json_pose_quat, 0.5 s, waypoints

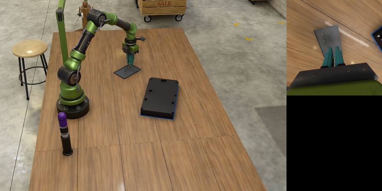R 339 319 838, -1 -1 -100, 61 -79 0, 10. Camera 143 -1389 1902, 13 78 -61, 99 -14 3
{"arm": {"position": [0.339, 0.319, 0.838], "rotation": [0.002, 0.946, 0.324, -0.006], "gripper": 0.010}}

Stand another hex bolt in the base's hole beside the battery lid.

{"arm": {"position": [0.339, 0.340, 0.802], "rotation": [0.001, 0.943, 0.333, 0.001]}}
